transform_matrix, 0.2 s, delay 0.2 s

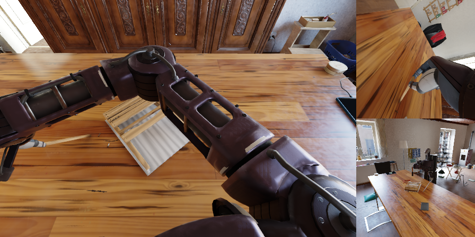R 450 233 169, 26 -15 -95, 52 85 1, 2, tips 13 30 104, 13 52 105, 6 38 53, -8 36 47, -18 35 43. Base. Head -24 53. Camera 119 -31 545, 55 -24 -80, -41 -91 0
matrix: -0.813 0.521 0.261 0.450 0.498 0.854 -0.152 0.233 -0.302 0.006 -0.953 0.169; gripper: 0.002; thumb: 0.013 0.030 0.104; index: 0.013 0.052 0.105; middle: 0.006 0.038 0.053; ring: -0.008 0.036 0.047; little: -0.018 0.035 0.043
base: 0.000 0.000 0.000
head: -0.419 0.926

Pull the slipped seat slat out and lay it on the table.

matrix: -0.824 0.521 0.222 0.432 0.505 0.854 -0.126 0.244 -0.255 0.008 -0.967 0.150; gripper: 0.001; thumb: 0.014 0.040 0.099; index: 0.015 0.040 0.101; little: -0.018 0.034 0.043
